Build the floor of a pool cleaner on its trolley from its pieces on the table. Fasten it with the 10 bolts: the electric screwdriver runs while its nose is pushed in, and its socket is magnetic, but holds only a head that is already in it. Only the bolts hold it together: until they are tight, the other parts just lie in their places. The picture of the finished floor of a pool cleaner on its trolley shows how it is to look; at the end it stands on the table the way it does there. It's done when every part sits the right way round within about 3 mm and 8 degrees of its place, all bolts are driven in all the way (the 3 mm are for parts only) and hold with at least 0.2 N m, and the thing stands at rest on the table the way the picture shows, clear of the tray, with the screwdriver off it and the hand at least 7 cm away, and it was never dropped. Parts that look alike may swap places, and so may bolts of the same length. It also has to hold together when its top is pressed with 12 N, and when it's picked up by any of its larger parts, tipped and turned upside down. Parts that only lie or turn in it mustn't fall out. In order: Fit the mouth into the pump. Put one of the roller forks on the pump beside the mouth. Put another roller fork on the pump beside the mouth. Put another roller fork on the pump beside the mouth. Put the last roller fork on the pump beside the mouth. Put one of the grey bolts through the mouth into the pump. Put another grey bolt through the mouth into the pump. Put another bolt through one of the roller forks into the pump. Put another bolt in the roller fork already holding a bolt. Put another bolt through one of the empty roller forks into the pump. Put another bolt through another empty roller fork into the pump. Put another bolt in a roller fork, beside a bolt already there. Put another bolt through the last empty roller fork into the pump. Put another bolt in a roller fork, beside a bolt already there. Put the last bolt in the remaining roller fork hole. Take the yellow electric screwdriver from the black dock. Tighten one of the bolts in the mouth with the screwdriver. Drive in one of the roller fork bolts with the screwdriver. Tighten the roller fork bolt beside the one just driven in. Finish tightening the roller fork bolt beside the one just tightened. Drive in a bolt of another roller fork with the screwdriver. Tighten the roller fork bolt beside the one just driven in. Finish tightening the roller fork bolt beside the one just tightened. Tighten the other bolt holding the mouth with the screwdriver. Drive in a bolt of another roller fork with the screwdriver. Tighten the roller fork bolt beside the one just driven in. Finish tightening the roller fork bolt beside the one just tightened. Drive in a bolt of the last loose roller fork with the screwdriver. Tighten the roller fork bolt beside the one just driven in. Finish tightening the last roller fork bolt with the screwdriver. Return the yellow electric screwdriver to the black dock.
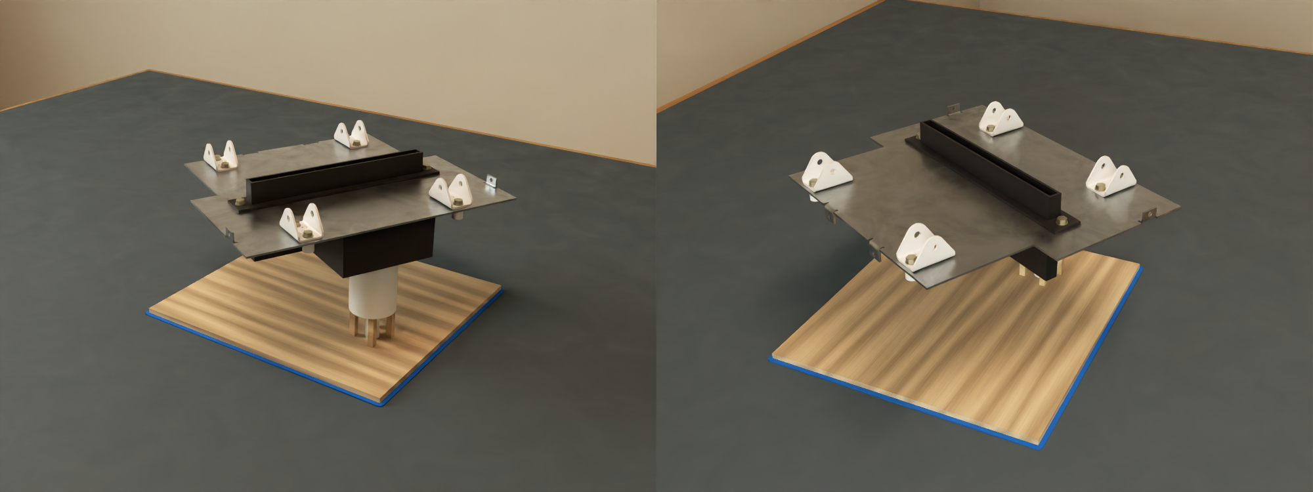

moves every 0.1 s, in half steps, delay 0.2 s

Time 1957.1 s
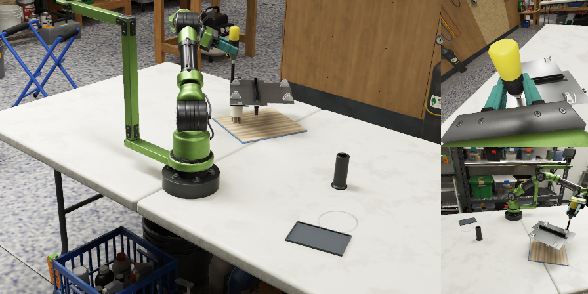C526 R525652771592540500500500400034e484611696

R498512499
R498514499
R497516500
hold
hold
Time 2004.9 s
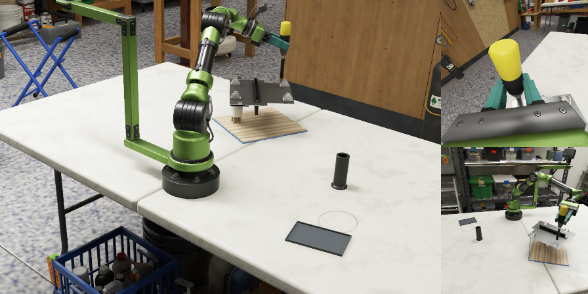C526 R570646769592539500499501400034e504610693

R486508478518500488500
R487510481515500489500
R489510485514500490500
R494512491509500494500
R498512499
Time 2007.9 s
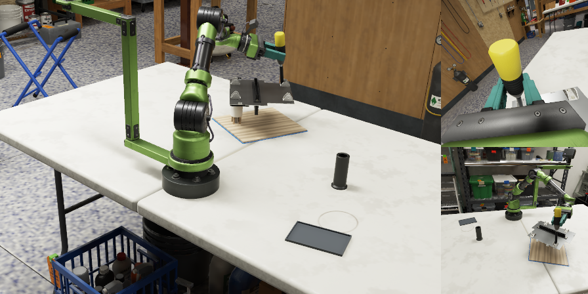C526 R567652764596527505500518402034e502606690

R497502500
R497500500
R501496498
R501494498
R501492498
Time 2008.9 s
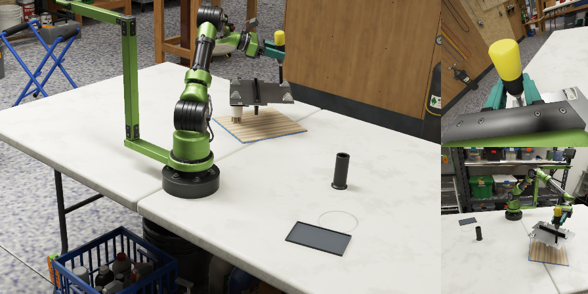C526 R567652764596528506501518402034e501605690

R503498500
R503500502
R502500504
R499498504
hold
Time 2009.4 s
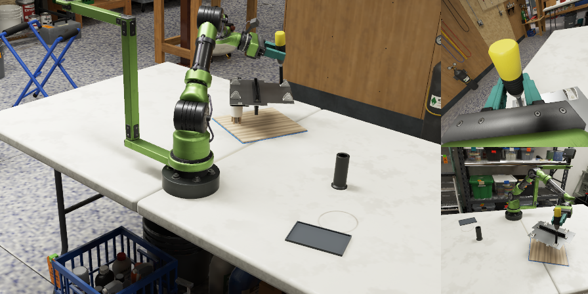C526 R567652764596528506501518402034e502605690

R498498503
R495498504
R494498501
R494498498
R495498497
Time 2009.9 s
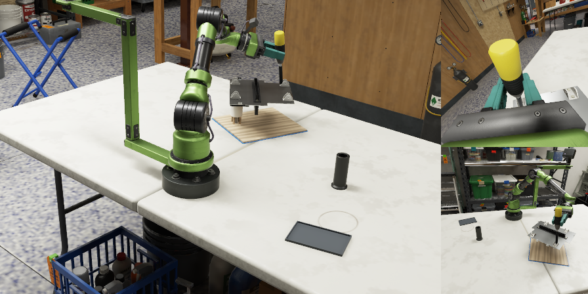C526 R566652765596527505501518402034e501606690

R498500496
R501500496
R501500496
R502500497
R503500500
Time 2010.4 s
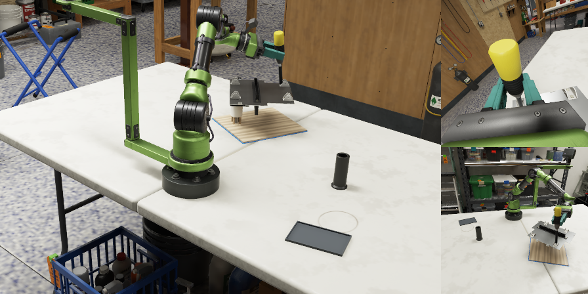C526 R566651764596527506501519402034e501605689

R502500501
R500500503
R499502502
R499504502
R500506503
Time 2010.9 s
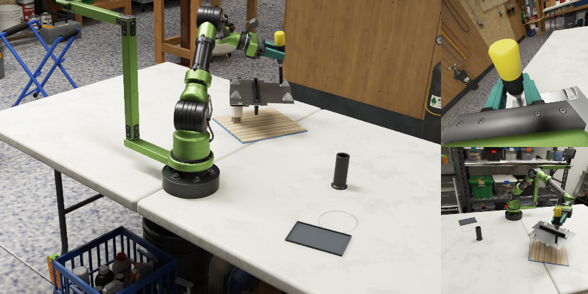C526 R567652764596528506501518402034e501605690

R500508503
R500508503
hold
hold
R502506501
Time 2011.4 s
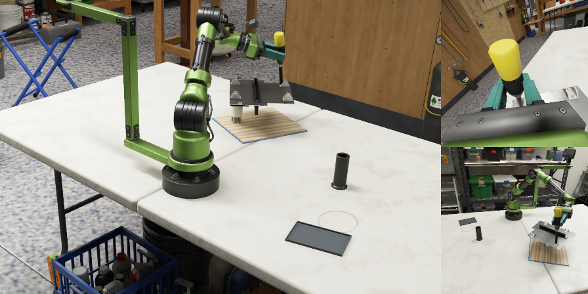C526 R567652764596528506501518402034e501606690

hold
hold
hold
hold
R500502500
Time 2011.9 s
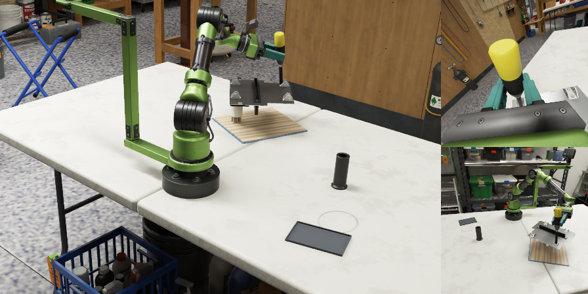C526 R567653764596528506501518402034e501606690

R498496499
R498496499
R499494502499500502500
R502494504495500504500
R503494507494500505500
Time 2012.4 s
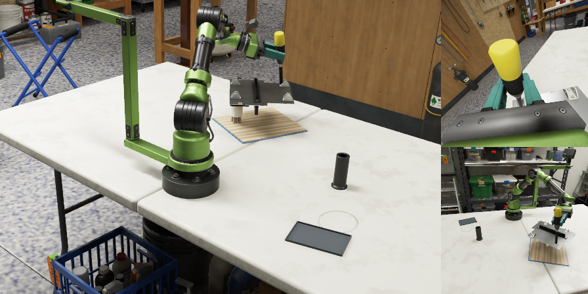C526 R567652764596528506501518402034e501606690

R504494508494500505500
R504496508494500505500
R504496508494500505500
R504498508494498505500
R504498508494498505500
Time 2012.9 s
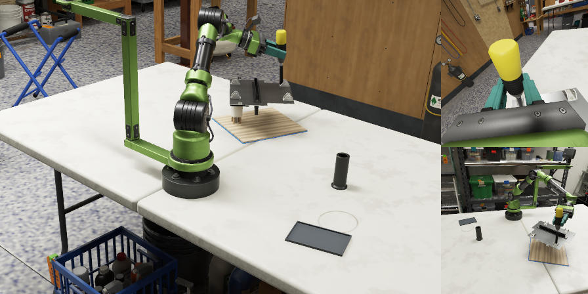C526 R568651767594533503500511401034e502607692

R504498508494500505500
R504498508494500505500
R504498508494500505500
R504498508494500505500
R504500508494500505500
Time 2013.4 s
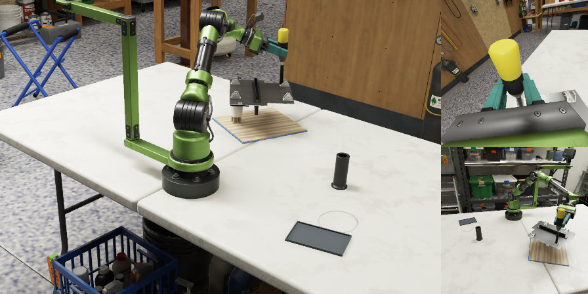C526 R569651769593537501500504400034e504609693

R505500506495500504500
R505500506495500504500
R504498505
hold
hold
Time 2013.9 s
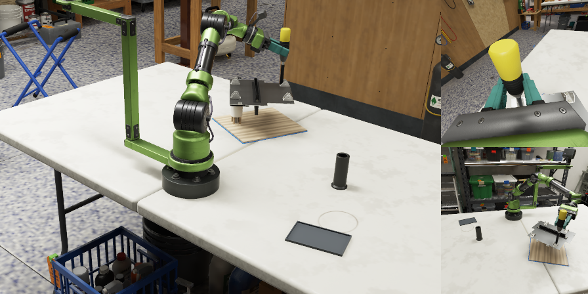C526 R571651770591541499499500400034e505612695

hold
hold
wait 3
R499502502
R499504502
R499506502
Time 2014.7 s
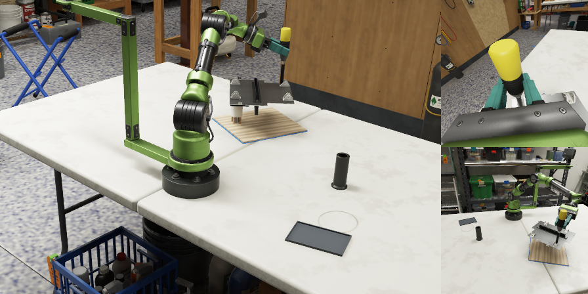C526 R571651770591540499499500400034e505612696

R497506500
R497508500
R498512499
R500512500
R500514500
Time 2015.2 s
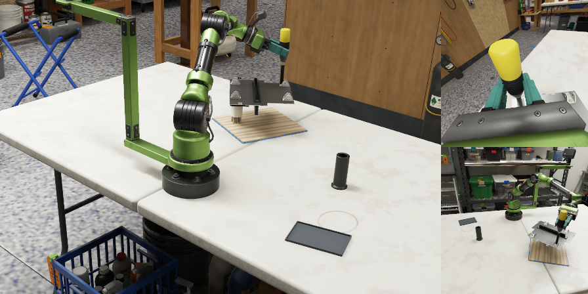C526 R570652770592539499499500400034e504612696

hold
hold
hold
hold
hold
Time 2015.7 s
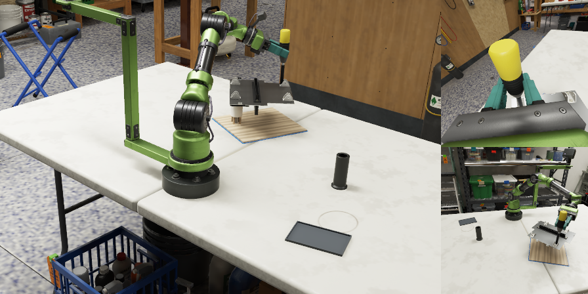C526 R570653770592539499499500400034e504612696

hold
hold
hold
hold
hold
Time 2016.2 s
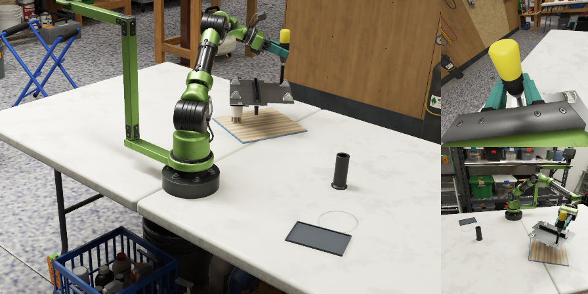C526 R570653770592539499499500400034e504612696

R500512500
hold
hold
R499512502
hold
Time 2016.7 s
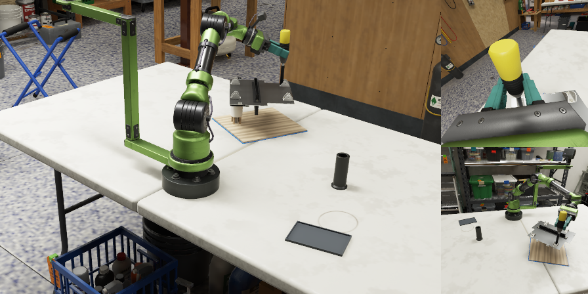C526 R570653770592540499499500400034e504612696

hold
R500512500
hold
R500512500
hold
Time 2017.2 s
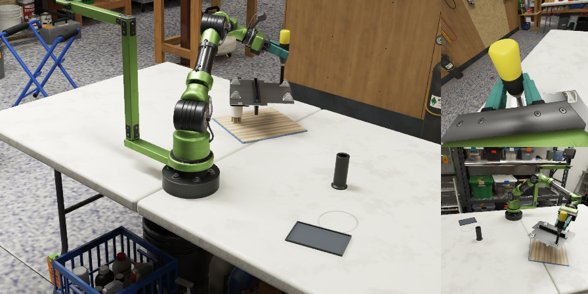C526 R570653770592539499499500400034e504613696

R500512500
hold
R500514500
hold
hold
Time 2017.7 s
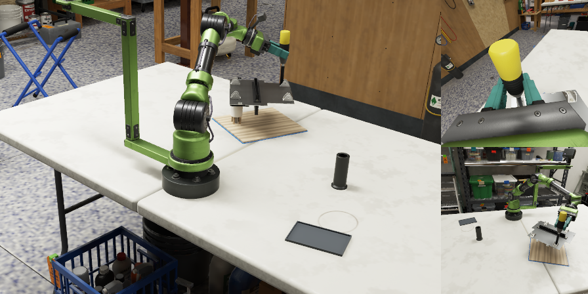C526 R570654770592539499499500400034e504613696

hold
hold
R499512502
hold
hold
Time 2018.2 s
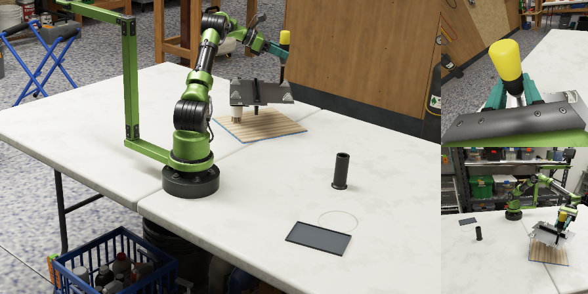C526 R570654770592540499499500400034e504613696

hold
hold
hold
hold
hold
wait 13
